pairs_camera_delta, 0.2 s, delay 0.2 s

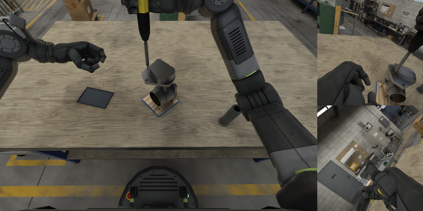R -93 -233 261, -82 48 -30, -57 -72 41, 0, tips 64 96 79, 22 46 74, 5 43 74, -11 42 74, -29 44 74. L -197 -139 448, 78 54 32, -35 79 -50, 6, tips 18 -32 106, 18 -63 107, 7 -43 74, -10 -40 66, -22 -39 59. Base. Head 0 50. Camera 1269, 0 -53 -85

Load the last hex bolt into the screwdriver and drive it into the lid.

R: position x=-1 y=+1 z=+3 rotation rx=+0.2 ry=+0.3 rz=-0.1 thumb thumb_x=+0 thumb_y=+0 thumb_z=+0 index index_x=+0 index_y=+0 index_z=-4 middle middle_x=+0 middle_y=+1 middle_z=-4 ring ring_x=+0 ring_y=+1 ring_z=-3 little little_x=+0 little_y=+0 little_z=-1 | L: position x=+0 y=+0 z=+0 grip=+1 thumb thumb_x=+0 thumb_y=+0 thumb_z=+1 index index_x=+0 index_y=+0 index_z=+0 middle middle_x=+0 middle_y=+0 middle_z=+0 little little_x=+0 little_y=+0 little_z=+0 | base forward=+0 left=+0 turn_left=+0.0
